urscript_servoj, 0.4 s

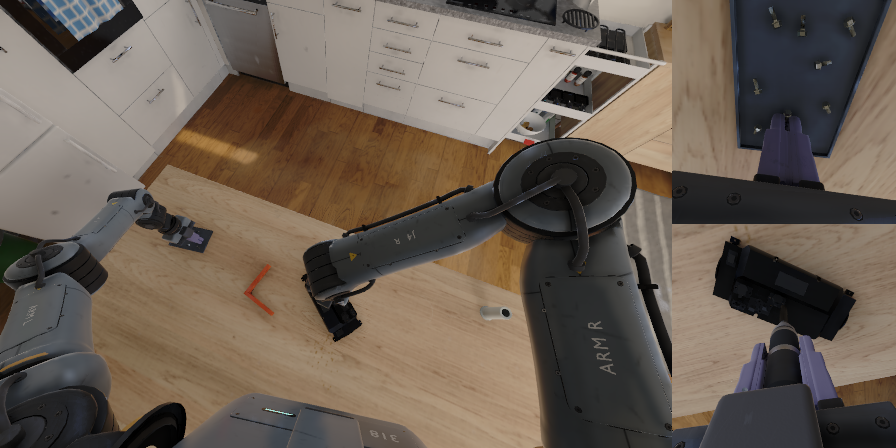R joints 102 -5 -119 117 -57 -1 44, 271 32 217, -3 0 -100, 27 96 -1, 30. L joints 44 56 -74 39 -61 10 -27, 391 599 18, -3 -15 -99, 99 -11 -1, 2. Torso joints 678. Base. Head 10 68. Camera 216 10 866, 37 7 -93, 18 -98 0
servoj([1.7767, -0.0801, -2.0768, 2.0442, -0.9992, -0.0165, 0.7630]) # right
rq_move(173) # right
servoj([0.7737, 0.9854, -1.2872, 0.6863, -1.0683, 0.1718, -0.4716]) # left
rq_move(250) # left
set_torso([0.678])
set_base([0.000, 0.000, 0.0000])
set_head([0.1762, 1.1855])

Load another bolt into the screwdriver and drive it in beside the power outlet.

servoj([1.7778, -0.0797, -2.0756, 2.0456, -0.9998, -0.0157, 0.7641]) # right
rq_move(252) # right
servoj([0.7222, 1.1286, -1.2229, 0.9828, -1.0648, 0.1212, -0.4223]) # left
rq_move(248) # left
set_base([0.000, 0.000, -0.0002])
set_head([0.1792, 1.1857])
